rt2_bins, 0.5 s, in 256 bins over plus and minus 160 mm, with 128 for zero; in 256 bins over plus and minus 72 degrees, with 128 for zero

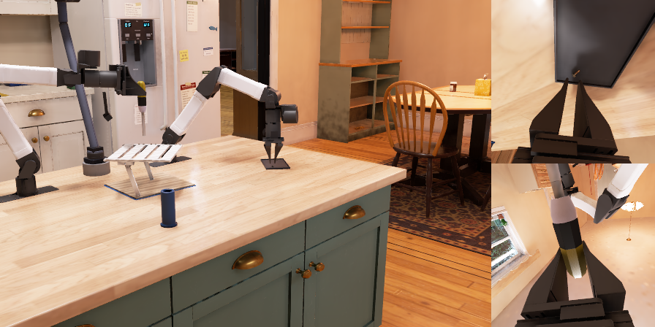R 227 65 318, 42 90 -7, -91 42 0, 27. L 440 511 31, 16 -16 -98, 70 72 0, 15. Camera 1772 -1031 548, -67 70 -25, 72 69 0

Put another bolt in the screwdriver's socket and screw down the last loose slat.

0 128 128 128 128 128 128 196 128 129 145 129 130 203 202
